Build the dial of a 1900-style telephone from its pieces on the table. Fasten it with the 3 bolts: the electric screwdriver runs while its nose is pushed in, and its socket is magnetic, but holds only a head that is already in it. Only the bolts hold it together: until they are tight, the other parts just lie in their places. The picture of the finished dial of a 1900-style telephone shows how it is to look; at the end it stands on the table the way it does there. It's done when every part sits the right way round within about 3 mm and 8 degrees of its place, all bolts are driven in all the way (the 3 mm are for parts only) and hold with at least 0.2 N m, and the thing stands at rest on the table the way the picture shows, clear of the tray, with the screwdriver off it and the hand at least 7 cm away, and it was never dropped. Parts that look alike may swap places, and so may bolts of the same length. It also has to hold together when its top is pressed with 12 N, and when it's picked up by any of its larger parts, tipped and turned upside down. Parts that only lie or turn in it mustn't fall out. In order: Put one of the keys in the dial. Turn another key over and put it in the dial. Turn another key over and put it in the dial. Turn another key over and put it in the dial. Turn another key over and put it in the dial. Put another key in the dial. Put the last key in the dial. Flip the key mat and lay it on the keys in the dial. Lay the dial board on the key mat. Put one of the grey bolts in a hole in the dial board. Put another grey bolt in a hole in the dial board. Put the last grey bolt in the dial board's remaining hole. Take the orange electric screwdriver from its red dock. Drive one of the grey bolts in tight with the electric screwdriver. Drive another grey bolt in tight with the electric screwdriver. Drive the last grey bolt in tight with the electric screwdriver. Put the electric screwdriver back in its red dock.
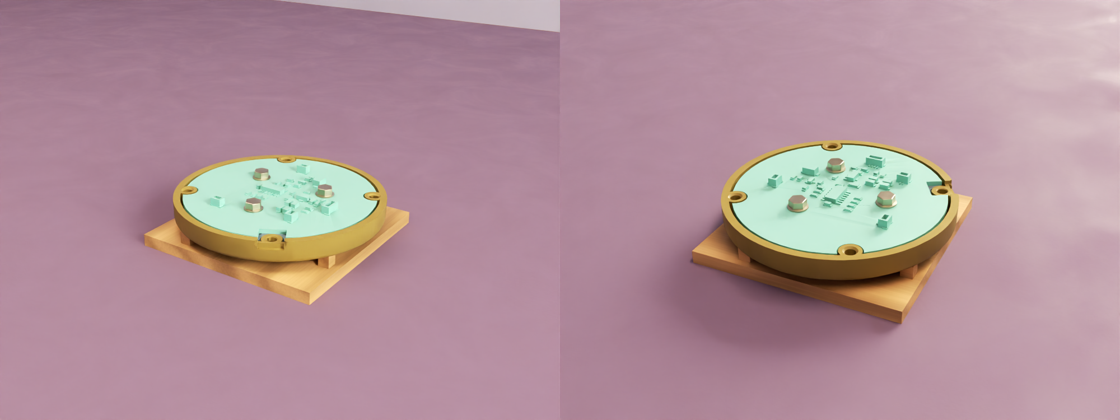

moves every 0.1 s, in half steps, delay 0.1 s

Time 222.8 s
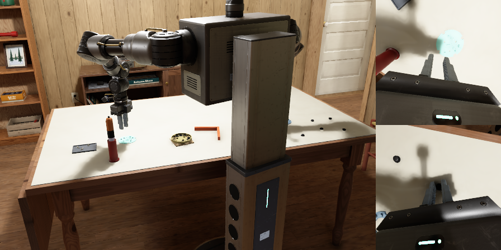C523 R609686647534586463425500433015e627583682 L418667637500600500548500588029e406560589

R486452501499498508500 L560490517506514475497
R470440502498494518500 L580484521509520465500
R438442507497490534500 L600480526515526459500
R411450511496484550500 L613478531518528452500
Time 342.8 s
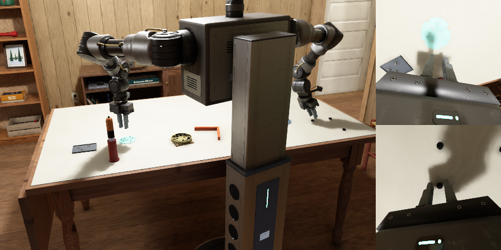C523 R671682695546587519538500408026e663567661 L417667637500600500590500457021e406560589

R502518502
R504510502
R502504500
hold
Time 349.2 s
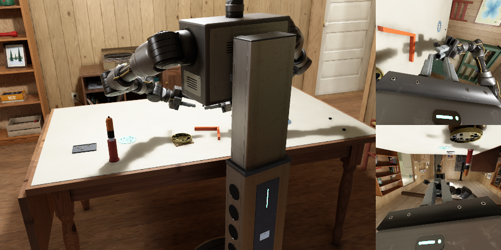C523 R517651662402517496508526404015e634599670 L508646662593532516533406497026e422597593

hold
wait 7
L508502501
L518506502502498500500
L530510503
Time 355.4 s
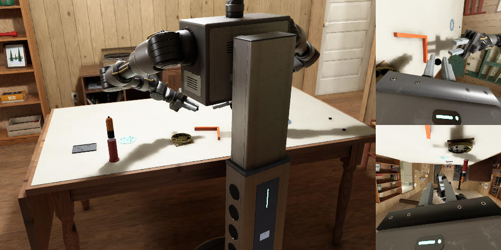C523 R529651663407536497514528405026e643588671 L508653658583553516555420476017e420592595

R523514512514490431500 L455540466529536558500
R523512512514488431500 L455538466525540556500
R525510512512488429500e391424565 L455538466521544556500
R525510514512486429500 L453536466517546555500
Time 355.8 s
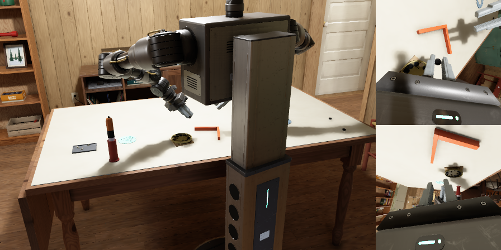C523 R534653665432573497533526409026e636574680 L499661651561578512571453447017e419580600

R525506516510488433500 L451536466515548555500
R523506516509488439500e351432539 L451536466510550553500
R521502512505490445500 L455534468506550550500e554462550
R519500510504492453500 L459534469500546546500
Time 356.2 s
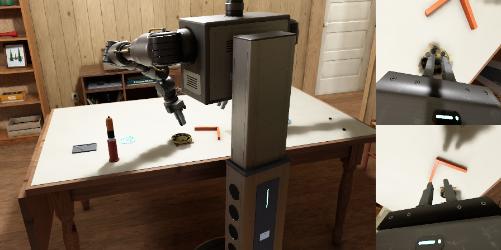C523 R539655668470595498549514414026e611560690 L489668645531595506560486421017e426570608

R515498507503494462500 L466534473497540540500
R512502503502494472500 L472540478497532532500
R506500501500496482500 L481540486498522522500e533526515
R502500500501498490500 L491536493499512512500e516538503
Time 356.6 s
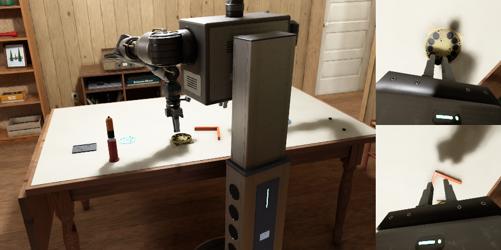C523 R542655670496600500556502417026e592554692 L482676639505600501537499407017e437567615

R500500500 L498526496
hold
hold
L502500500
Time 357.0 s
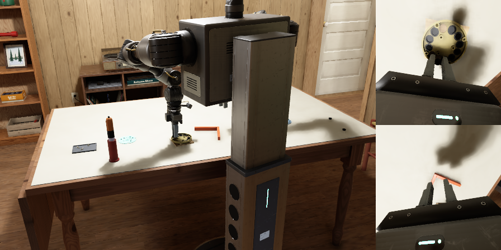C523 R543655670500600500557500418026e589553692 L480681638499600500532500405017e439573616

hold
hold
hold
hold
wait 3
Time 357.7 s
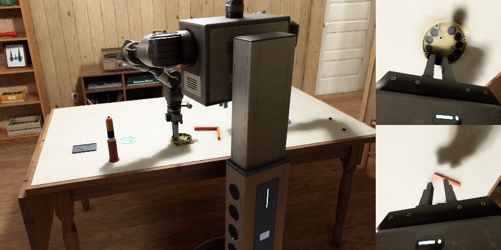C523 R543655670500600500557500418026e589553692 L481681638499600500532500405017e439573616

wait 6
L500502500
L500506500
L500510500
L500510500
L500508500
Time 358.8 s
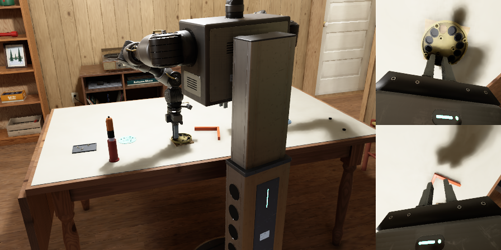C523 R543655670500600500557500418026e589553692 L481683638500600500532500405017e439574616

L500506500
L500504500
L500504500
hold
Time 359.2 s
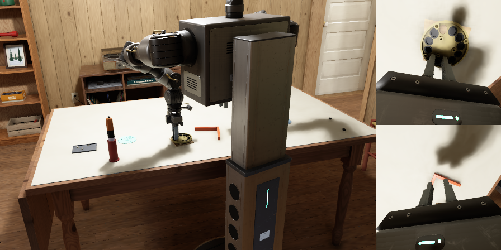C523 R543655670500600500557500418026e589553692 L481684639499600500532500405017e440575616

L500502500
L500502500
L500504500
hold
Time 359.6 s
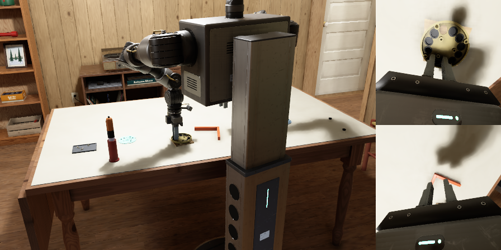C523 R543655670500600500557500418026e589553692 L481684639499600500532500405017e440575616

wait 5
L500500498500500500515
L500500498500500500504
hold
L500500500
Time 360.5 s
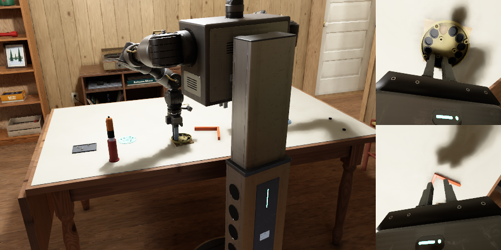C523 R543655670500600500557500418026e589553692 L481685638499600500532500405024e440575616

hold
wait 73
R504500500 L500496500
R518502500500504500500 L500482500
R536504501500506500500 L498466500500498500500
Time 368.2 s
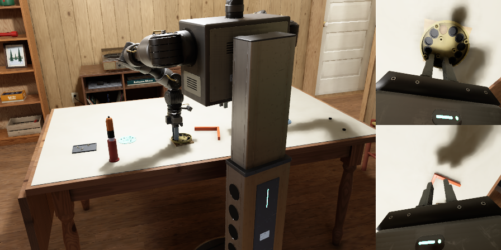C523 R543655670500600500556500417026e589553692 L481684639499600500532500405021e440575616

R560508499500510500500 L488450499500496500500
R580510499500514500500 L472444498500490500500
R596512500500518500500 L440456497500478500500
R606514501500520500500e611508487 L409472498500466498500
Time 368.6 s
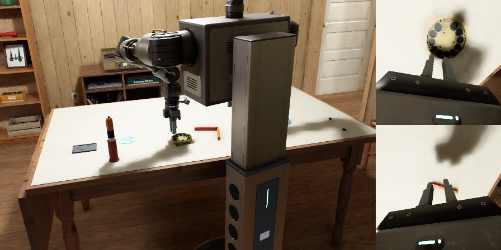C523 R556657670500600500550500413026e599555692 L477675638499600500537501407021e436569615

R610514499500520500500e626518475 L391484495500460498500
R614514498500520500500 L387488495500460500500e427488446
R616516498500520500500 L389490493500460500500
R616518498500520500500 L393488495500460500500
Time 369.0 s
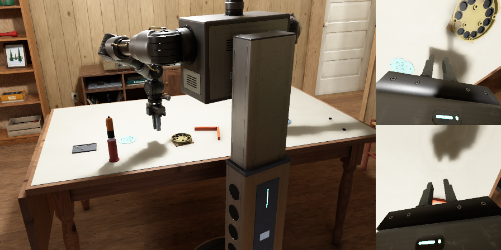C523 R578660670500600500537500407026e624558687 L456672638500600500560500420021e422564606

R612512501500520500500 L392484499500460500500
R612514499500520500500e622512424 L391490497500462500500
R614516500500520500500 L397490497500464500500
R615516502500520500500 L411490495500468500500
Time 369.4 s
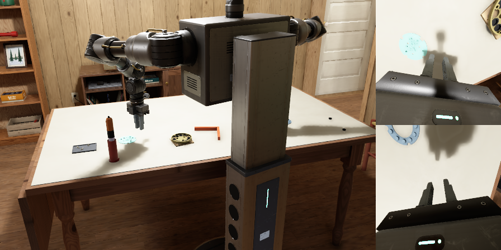C523 R601663670500600500524500403026e649560675 L434669637500600500579500439021e411563595

R613516503500520500500 L430490498500474500500
R612516501500520500500 L442494499500480500500
R612516499500520498500 L458496500500484500500
R612514499500520498500 L470498499500488502500
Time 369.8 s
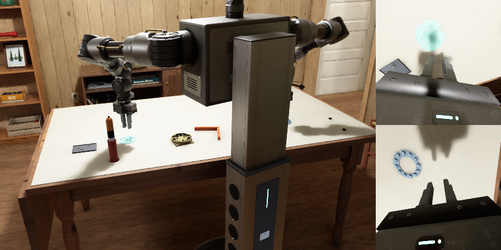C523 R626667670500600499509499400026e672560653 L419667637501600500589499455021e405562589

R612514499502520500500 L484500499
R614514498502520500500
R614514498500520500500
R612512499500520500500
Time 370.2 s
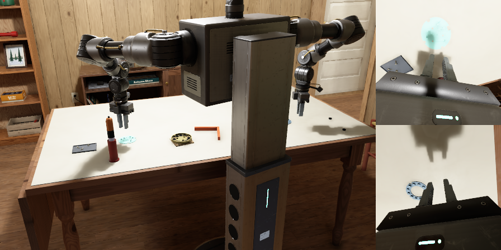C523 R646669669500600500496500400026e679558641 L417667637500600500590500457021e405562588

R612514499500520500500e522494452 L500500500
R610514499500520500500 Le502494502
R602514499500518498500e510500473
R590516500502516498500
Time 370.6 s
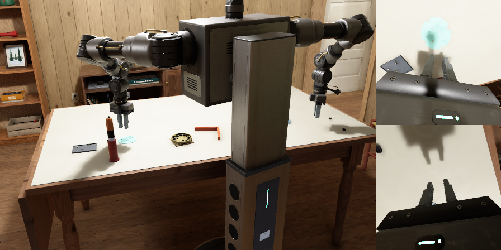C523 R668672669499600499483499402026e683556632 L417667637500600500590500457021e405562588

R574522500502514500500
R558520501500512500500e493496515
R532524501
R514524501
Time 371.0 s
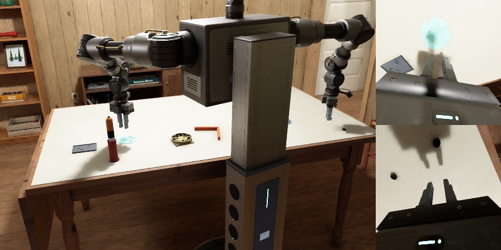C523 R682676669499600500474500403026e684556631 L417667637500600500590500457021e405562588

hold
R500504498
hold
hold
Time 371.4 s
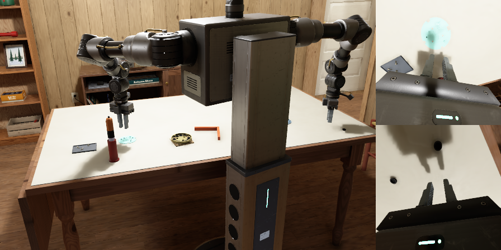C523 R683679669500600500474499404026e682557634 L417667637500600500590500457021e405562588

hold
hold
hold
hold
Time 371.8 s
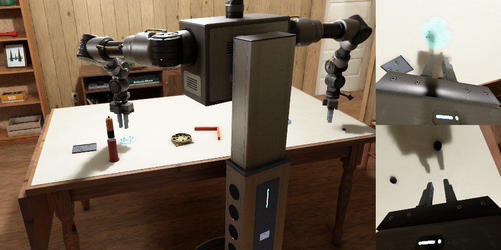C523 R683679669500600500474500404026e682557634 L417667637500600500590500457021e405562588

hold
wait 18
R502500500502496500500e498494504
R506502498504488500500
R510504495506474498500e499488506
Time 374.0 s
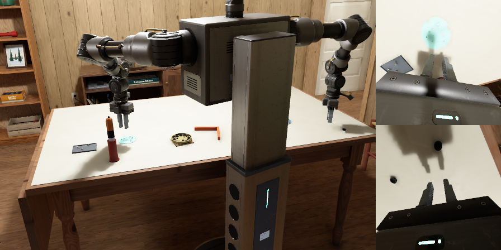C523 R683679669500600500475500403026e682557635 L417667637500600500590500457021e405562588

R515506493508460497500
R517506493510446497500
R523506490512436495500e502488498
R525506490513430493500
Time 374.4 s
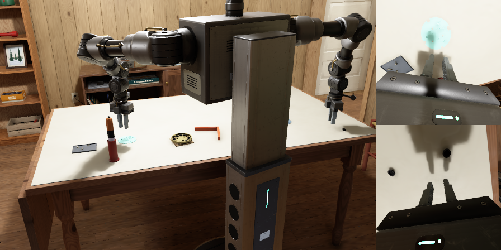C523 R686680668501600506505506400026e682555635 L417667637500600500590500457021e405561589

R527506490513428491500
R527508490513428489500e497494508
R527506492513428487500
R527506490513428485500
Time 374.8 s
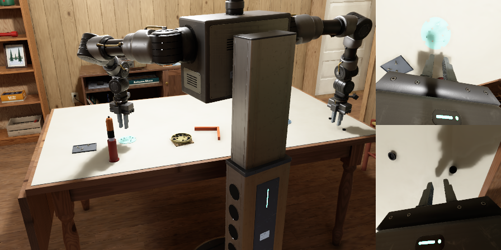C523 R691681666502599515553512416026e682553635 L417667637500600500590500457021e406561589

R525508490513428483500
R525506488512430481500
R523506490511436483500
R519504492509444483500
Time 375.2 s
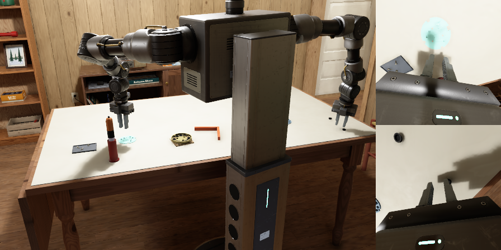C523 R696683664503597525587509452026e681554638 L417667637500600500590500457021e406561589

R517504493509454485500
R512504495507464487500
R510502495505474492500
R508500497503482494500
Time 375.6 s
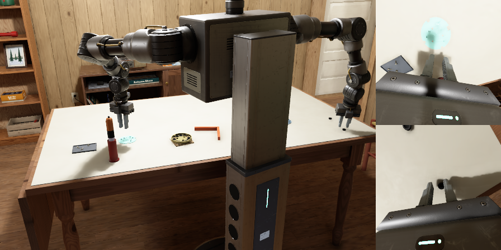C523 R699684662504595531598502481026e679557641 L417667637500600500590500457021e406561589

R504500498
hold
hold
hold
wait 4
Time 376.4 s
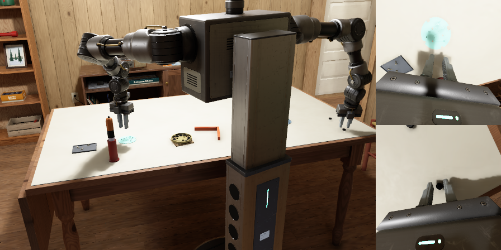C523 R700684662504595532599500486026e679558641 L417667637500600500590500457021e406561589

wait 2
R500502500
R500508500
R500514500
R500514500
R500510500
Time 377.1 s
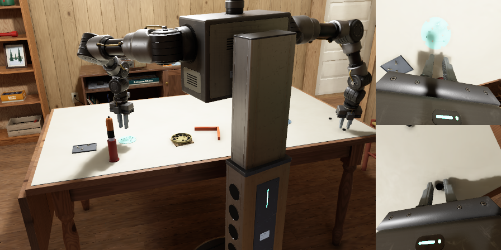C523 R700686662504595532599500486026e677561643 L417667637500600500590500457021e406561589

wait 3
R500500500
hold
R500500500500500500493
hold
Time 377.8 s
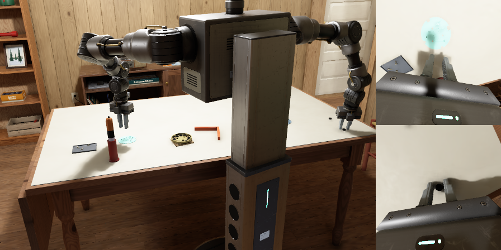C523 R700687662504595532599500486026e677562644 L417667637500600500590500457021e406561589

hold
R500500498500500500493
hold
hold
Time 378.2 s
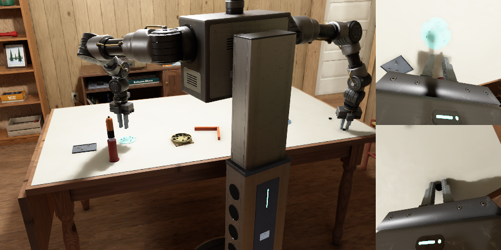C523 R700687662504595532599500486018e677562644 L417667637500600500590500457021e406561589

R500500500
R500500500500500500493
R500500500500500500504
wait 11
R500492500
R500476500
R492458499500498500500e521446468
R474444498498492498500e523430462
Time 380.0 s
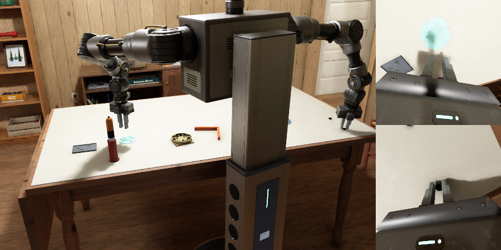C523 R700685662504595532599500486017e678559642 L417667637500600500590500457021e406561589

R447448494496482496500e516430471 Le500500500
R419462493492472495500
R397478491490464495500
R387486493490464495500
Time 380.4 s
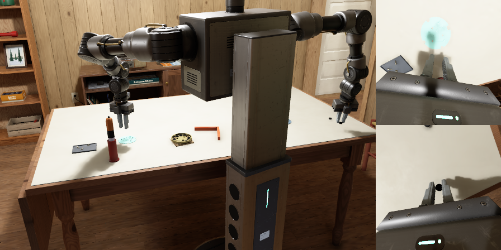C523 R691676661503595530600497497017e681547636 L418668636500600500590500457021e406561589

R387498489490462495500
R387502487492462495500
R387502487492462497500
R387500487492462497500
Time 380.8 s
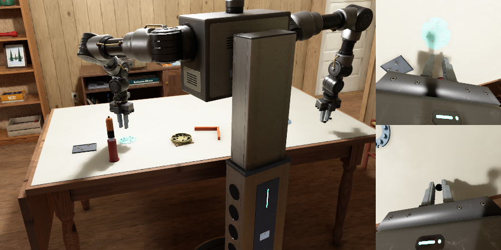C523 R669674659500597524597494523017e681545636 L417667637500600500590500457021e406561589

R389500489492462497500
R387500489492462497500
R387500489492462499500
R389502489492462499500
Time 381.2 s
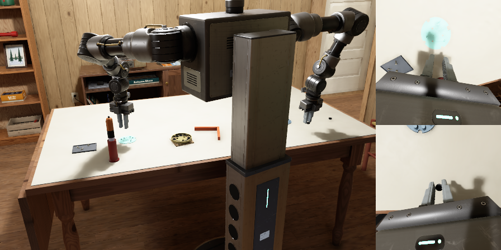C523 R646674657497598518587493548017e679550641 L417667637500600500590500457021e406561589

R391502489492462499500
R387502489492460499500
R387500489492460501500
R387500489494462500500
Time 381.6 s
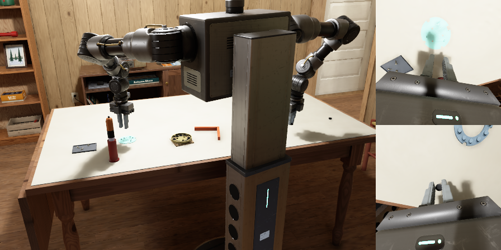C523 R624675655494599512571496570017e674560648 L417667637500600500590500457021e406561589

R389500489494462500500
R389500489494462500500
R389500491494462502500
R391500489494462502500e403558568
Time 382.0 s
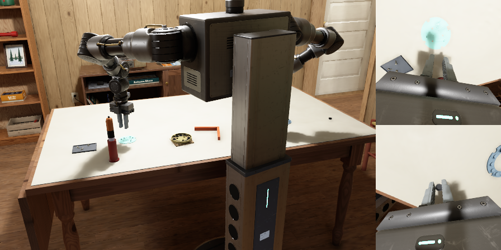C523 R602675653491599506550500587017e662573660 L417667637500600500590500457021e406561589

R389500487496460502500
R389498487496460502500
R387498487496462504500
R389498489496462504500
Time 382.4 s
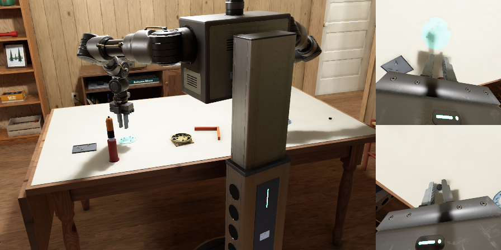C523 R580674651488599500525503597017e642584673 L417667637500600500590500457021e405561589

R389498489497462506500e387516538
R389498489497462506500
R389498489497462506500
R391498489497462508500
